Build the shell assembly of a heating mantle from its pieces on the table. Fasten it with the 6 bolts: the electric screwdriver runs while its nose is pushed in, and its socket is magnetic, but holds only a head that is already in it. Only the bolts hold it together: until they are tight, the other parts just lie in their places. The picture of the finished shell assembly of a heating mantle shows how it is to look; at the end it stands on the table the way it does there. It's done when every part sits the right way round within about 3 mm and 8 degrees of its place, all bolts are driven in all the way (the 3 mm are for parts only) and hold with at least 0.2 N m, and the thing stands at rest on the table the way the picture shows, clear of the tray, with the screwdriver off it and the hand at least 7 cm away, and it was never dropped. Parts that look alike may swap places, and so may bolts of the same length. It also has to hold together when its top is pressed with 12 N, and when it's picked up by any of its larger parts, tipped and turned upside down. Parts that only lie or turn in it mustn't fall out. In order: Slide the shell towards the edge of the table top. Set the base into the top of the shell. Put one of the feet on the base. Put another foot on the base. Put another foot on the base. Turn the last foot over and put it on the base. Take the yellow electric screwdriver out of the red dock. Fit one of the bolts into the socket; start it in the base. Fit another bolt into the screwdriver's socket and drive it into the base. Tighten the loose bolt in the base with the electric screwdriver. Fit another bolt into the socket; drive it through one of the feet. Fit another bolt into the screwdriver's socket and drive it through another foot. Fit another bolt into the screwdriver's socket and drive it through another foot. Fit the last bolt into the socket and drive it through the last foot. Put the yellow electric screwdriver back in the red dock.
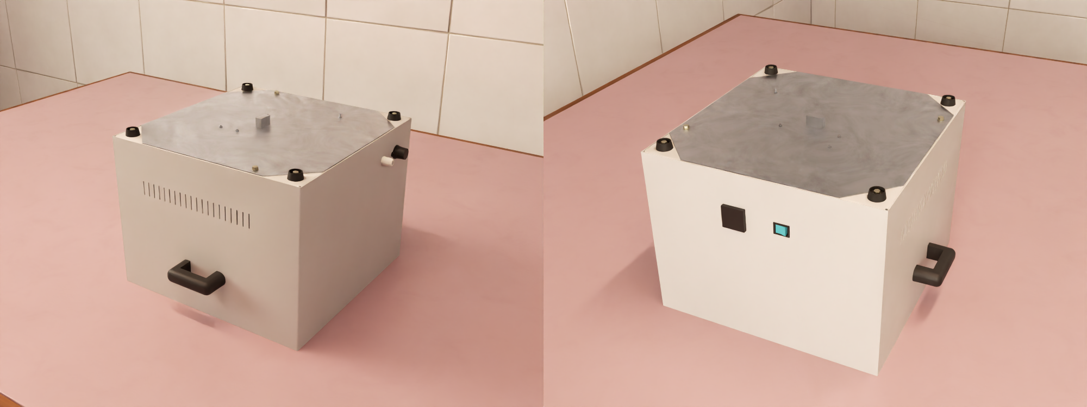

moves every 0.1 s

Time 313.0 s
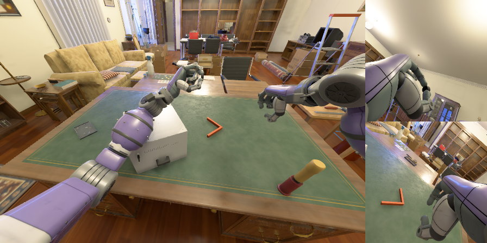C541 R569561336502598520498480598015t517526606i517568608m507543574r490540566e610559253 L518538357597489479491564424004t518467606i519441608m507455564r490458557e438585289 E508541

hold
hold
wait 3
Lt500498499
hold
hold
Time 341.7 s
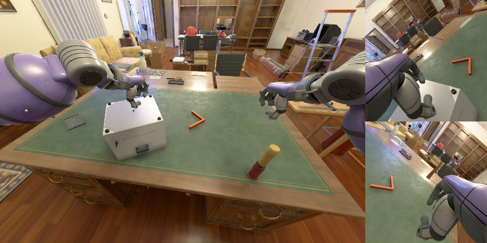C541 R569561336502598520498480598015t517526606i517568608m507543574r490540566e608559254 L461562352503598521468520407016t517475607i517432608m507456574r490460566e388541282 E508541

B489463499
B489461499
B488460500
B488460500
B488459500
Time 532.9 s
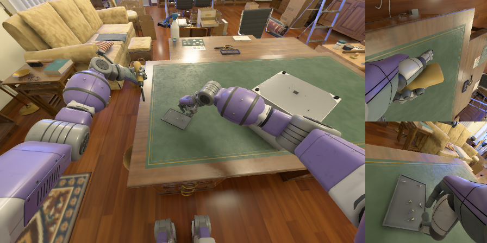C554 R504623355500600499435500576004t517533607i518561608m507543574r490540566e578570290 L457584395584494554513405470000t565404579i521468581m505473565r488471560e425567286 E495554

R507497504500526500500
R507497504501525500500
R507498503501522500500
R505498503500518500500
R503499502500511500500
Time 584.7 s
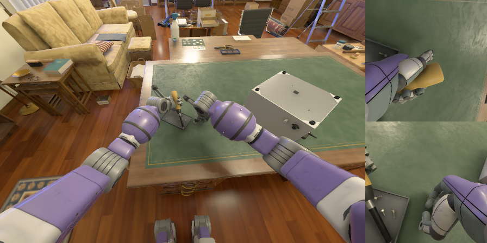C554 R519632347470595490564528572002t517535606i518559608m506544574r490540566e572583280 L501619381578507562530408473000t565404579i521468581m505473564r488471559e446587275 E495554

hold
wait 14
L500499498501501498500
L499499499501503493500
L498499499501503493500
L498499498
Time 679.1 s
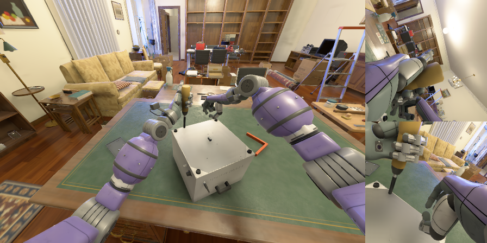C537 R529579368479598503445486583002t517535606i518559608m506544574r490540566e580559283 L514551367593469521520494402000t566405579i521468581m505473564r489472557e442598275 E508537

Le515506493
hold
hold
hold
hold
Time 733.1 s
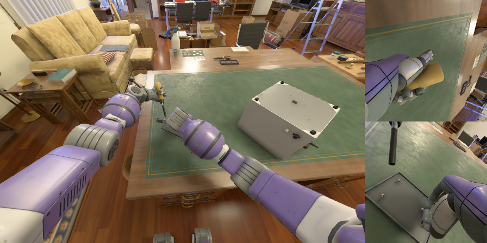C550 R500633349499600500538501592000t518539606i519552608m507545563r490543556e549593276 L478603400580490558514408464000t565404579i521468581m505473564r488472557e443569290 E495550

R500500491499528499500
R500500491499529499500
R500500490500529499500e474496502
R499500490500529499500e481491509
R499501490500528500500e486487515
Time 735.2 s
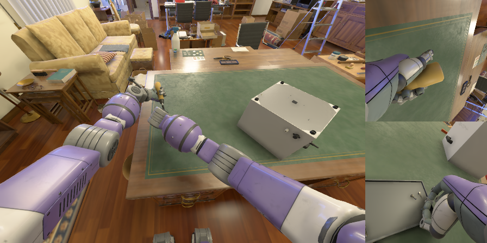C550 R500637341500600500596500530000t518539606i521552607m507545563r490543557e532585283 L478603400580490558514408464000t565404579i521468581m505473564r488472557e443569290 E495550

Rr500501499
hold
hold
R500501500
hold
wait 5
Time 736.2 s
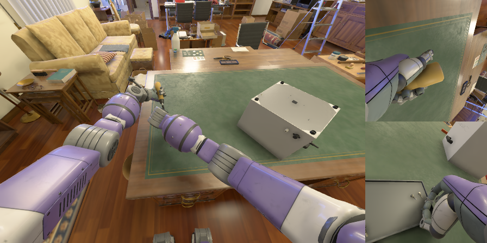C550 R500637341500600500596500530000t518539606i521552607m507545563r490544556e532585283 L478603400580490558514408464000t565404579i521468581m505473564r488472557e443569290 E495550

Re495504494
hold
R500501499
Rt501503499i500496497
Rt500501499i500499499
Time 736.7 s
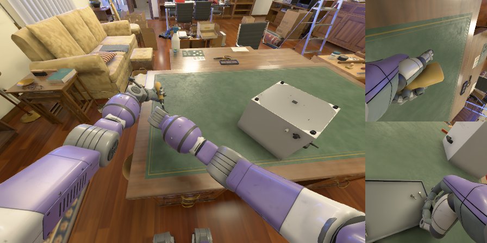C550 R500637341499600500595501530000t518539606i521551607m507545563r490544556e530586281 L478603400580490558514408464000t565404579i521468581m505473564r488472557e443569290 E495550

Rt500499500i500501500
Rt500499500
Rt500498500i500503500
Rt500497500
Rt500494501i500506501
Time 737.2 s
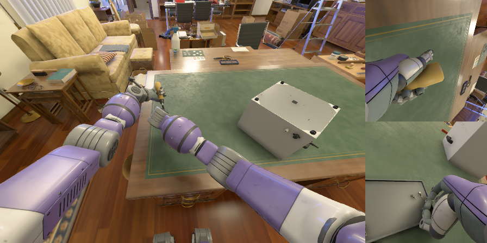C550 R500637341500600500595501530000t518538606i521552606m507545563r490544556e530586281 L478603400580490558514408464000t565404579i521468581m505473564r488472557e443569290 E495550

hold
Rt500495501i500506502
Rt499496501i500505502
Rt499496501
Ri500504502
hold
R501500500t499500501i497503501m500499512r500497510
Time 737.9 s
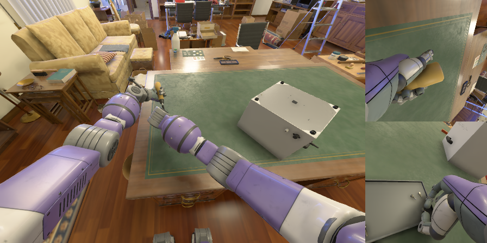C550 R500637341500600500595500530003t518533606i521557607m507545563r490544556e530586281 L478603400580490558514408464000t565404579i521468581m505473564r488472557e443569290 E495550

R501497500t500501500i498500500m500499511e503498503
R501494500t501504498i499496498m500500506r500498505
R501490500m500500497r500500497e506496506
R503490501500498501500t500501501i500502501m500500502r500500502
R505492502500495503500m500500502
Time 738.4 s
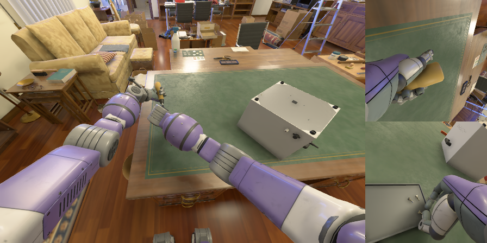C550 R501633341499600500595501531000t518536605i519555606m507543570r490541562e533585283 L478603400580490558514408464000t565404579i521468581m505473564r488472557e443569290 E495550

R511496502499492506500
R516500503499489508500i499501500m500500501
R519502504500487509500
R519503504500486509500
R519502505499486509500
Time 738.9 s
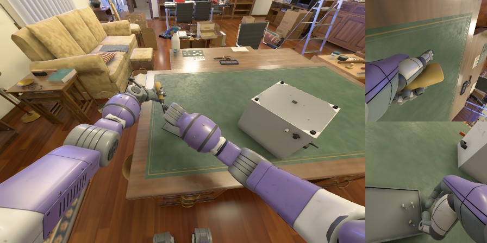C550 R508633343486599498586513549002t518535607i518559608m507543574r490540566e549589280 L478603400581490558514408464000t565404579i521468581m505473564r488472557e443569290 E495550

R519503505499485509500
R519502505500486510500
R519503504500486509500e534499493
R516501504500488508500
R514502503499490507500
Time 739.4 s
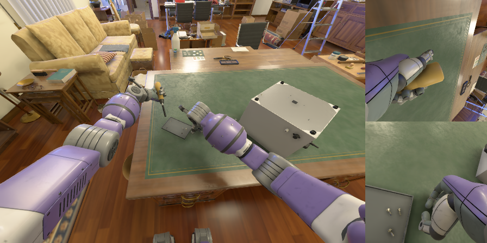C550 R517634345472596491568526569002t518535607i518559608m507543574r490540566e566589277 L478603400580490558514408464000t565404579i521468581m505473564r488472557e443569290 E495550

R508501502500495504500
R503500501
R500500500500500500500
R500500500
hold
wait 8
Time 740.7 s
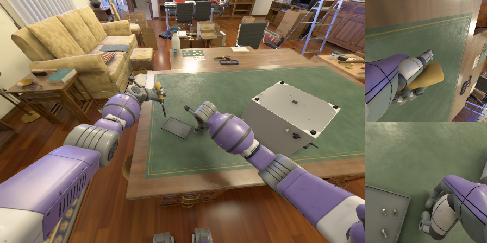C550 R519634345469594490564529572002t518535607i518559608m507543574r490540566e569589276 L478603400580490558514408464000t565404579i521468581m505473564r488472557e443569290 E495550

hold
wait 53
L501501499499499502500
L505507495497496505500
L512513490496494509500
L517517486495491513500
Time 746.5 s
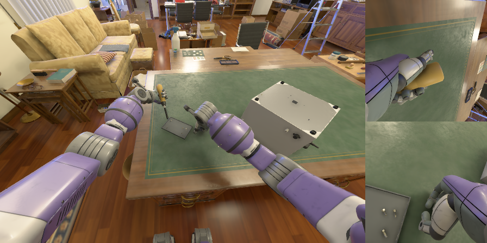C550 R519634345469594490564529572002t518535607i518559608m507543574r490540566e569589276 L481607398577499563525408469000t565404579i521468581m505473564r488472557e442574286 E495550

L521517485495490515500
L521519484494489515500
L520519485494489514500
L517516487495490512500
L513511490496492510500
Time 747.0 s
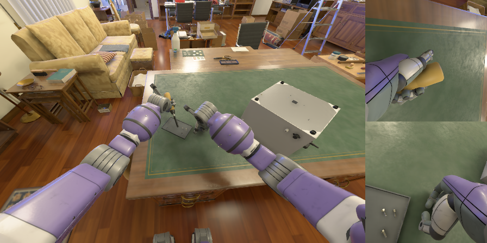C550 R519634345469594490564529572002t518535607i518559608m507543574r490540566e569589276 L490617390562522575551416483000t565404579i521468580m505473564r489472557e447582280 E495550

L506507494497495506500
hold
hold
hold
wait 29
L501500500
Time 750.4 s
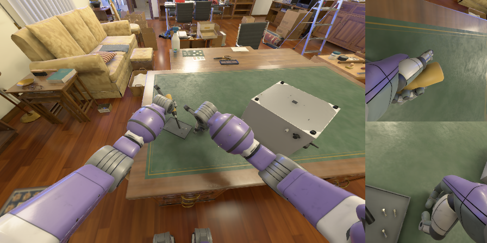C550 R519634345469594490564529572002t518535607i518559608m507543574r490540566e569589276 L491618390559525577554417486000t565404579i521468580m505473564r489472557e450582280 E495550

L502502499
L503504498500500501500
L505505496501501501500
L506505496501501501500
L503505498
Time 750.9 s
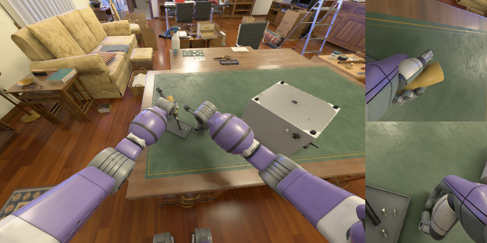C550 R519634345469594490564529572002t518535607i518559608m507543574r490540566e569589276 L493620388559525577555418484000t565404579i521468580m505473564r489472557e451583279 E495550

L501505499
L500504500
L500503499
hold
L500501499
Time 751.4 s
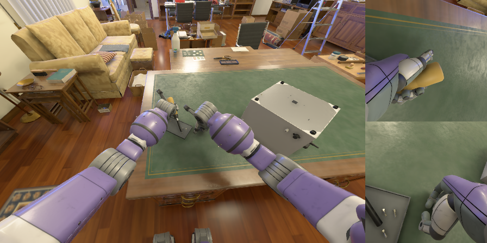C550 R519634345469594490564529572002t518535607i518559608m507543574r490540566e569589276 L493622388559525577555418484000t565404579i521468580m505473564r489472557e452584279 E495550

L500500498
L501501498
L500501498
L501500498
Lr500498496
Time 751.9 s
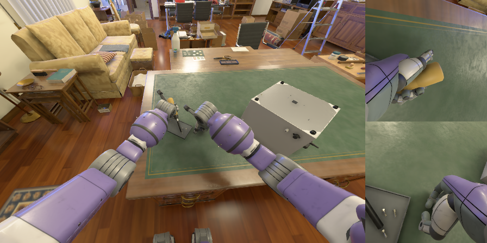C550 R519634345469594490564529572002t518535607i518559608m507543574r490540566e569589276 L493623387559525576555418484000t565404579i521468580m505473564r489472557e452584278 E495550

hold
L500500500
hold
Le534510486
hold
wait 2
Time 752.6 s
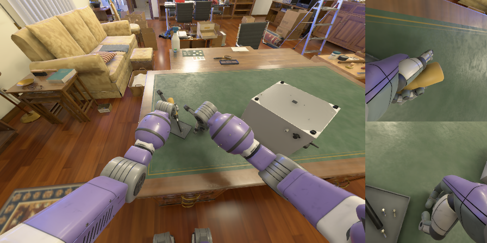C550 R519634345469594490564529572002t518535607i518559608m507543574r490540566e568589276 L493622387560525576555418484000t565404579i521468580m505473564r489472556e460587275 E495550

hold
hold
hold
L500500500
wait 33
L501500499
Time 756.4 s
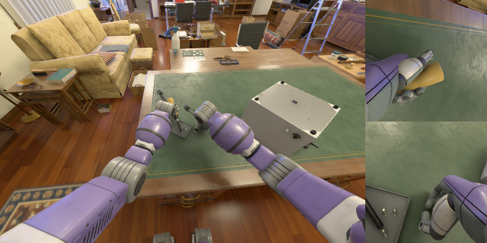C550 R519634345469594490564529572002t518535607i518559608m507543574r490540566e569589276 L493623387559525576555418484000t565404579i521468580m505473564r489472556e460587275 E495550

Le495501499
L501500498
L500499497e493501499
L502499495
L503500494e493503496
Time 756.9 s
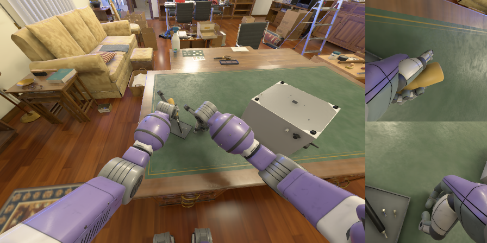C550 R519634345469594490564529572002t518535607i518559608m507543574r490540566e569589276 L494623385559525577555418484000t565404579i521468580m505473564r489472556e458587274 E495550

L503500494
L502499495r500499497e493502497
L502499495
L501500496e493501498
L501500496
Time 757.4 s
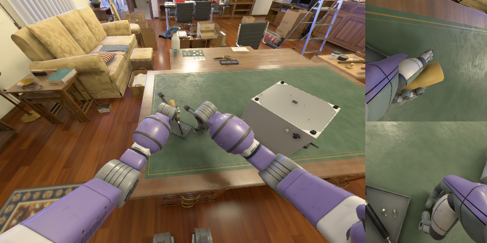C550 R519634345469594490564529572002t518535607i518559608m507543574r490540566e569589276 L495623383559525577555418484000t565404579i521468580m505473564r489472556e455589273 E495550

L501499496e493501499
L502500496
L501500497
L502499497
hold
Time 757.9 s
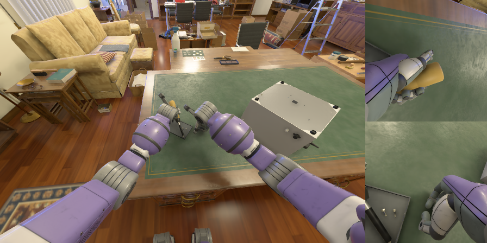C550 R519634345469594490564529572002t518535607i518559608m507543574r490540566e569589276 L496623381559525576555418484000t565404579i521468580m505473564r489472556e453590272 E495550

hold
hold
hold
L500500500
hold
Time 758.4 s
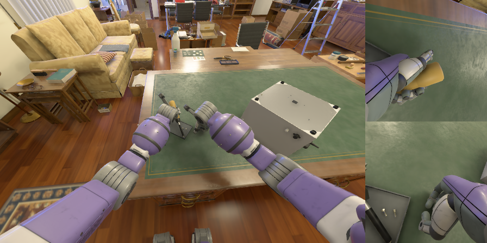C550 R519634345469594490564529572002t518535607i518559608m507543574r490540566e569589276 L496623381559525576555418484000t565404579i521468580m505473564r489472556e453590272 E495550

hold
hold
hold
hold
hold
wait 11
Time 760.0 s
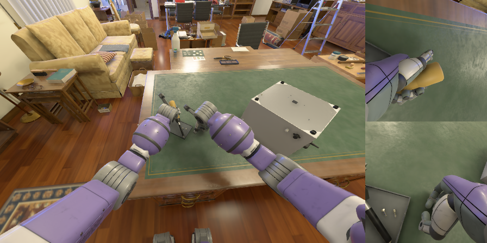C550 R519634345469594490564529572002t518535607i518559608m507543574r490540566e569589276 L496623381559525576555418484000t565404579i521468580m505473564r489472556e453590272 E495550

hold
hold
hold
hold
hold
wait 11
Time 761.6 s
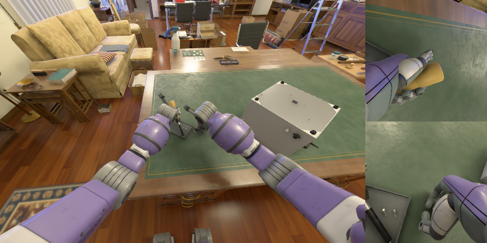C550 R519634345469594490564529572002t518535607i518559608m507543574r490540566e569589276 L496623381559525576555418484000t565404579i521468580m505473564r489472556e453590272 E495550

hold
hold
L500498499502501497500
L500498500503503493500
L500499499502503493500
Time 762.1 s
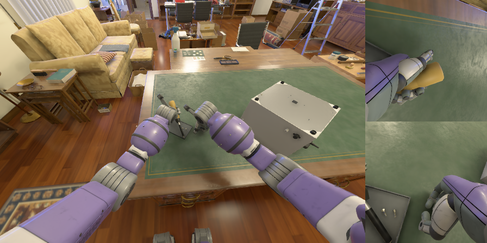C550 R519634345469594490564529572002t518535607i518559608m507543574r490540566e569589276 L496622381562521576550416481000t565404579i521468580m505473564r489472556e452590271 E495550

L500499498
L501499499501502497500
L502499501502504493500
L501499500502503494500
L502498498502502497500
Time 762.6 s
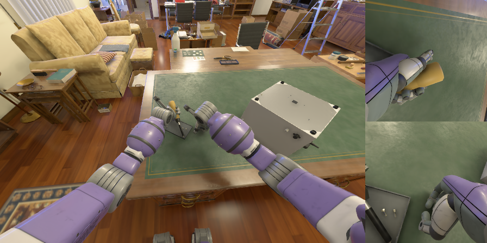C550 R519634345469594490564529572002t518535607i518559608m507543574r490540566e569589276 L497622381567512573541412477000t565404579i521468580m505473564r489472556e450591270 E495550

L501498498502502496500
L501499500502504493500
L500499499502503494500
L501498498
hold
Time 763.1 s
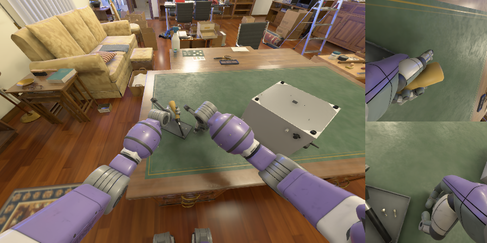C550 R519634345469594490564529572002t518535607i518559608m507543574r490540566e569589276 L497620380571504570533410473000t565404579i521468580m505473564r489472556e447591269 E495550

hold
hold
hold
hold
hold
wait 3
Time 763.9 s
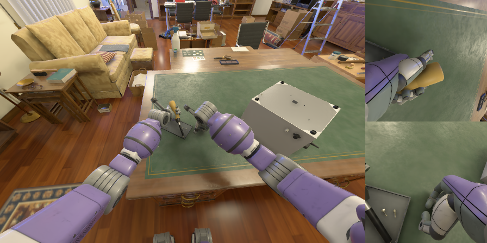C550 R519634345469594490564529572002t518535607i518559608m507543574r490540566e569589276 L498620380571504570533410472000t565404579i521468580m505473564r489472556e447591270 E495550

hold
hold
hold
hold
hold
hold
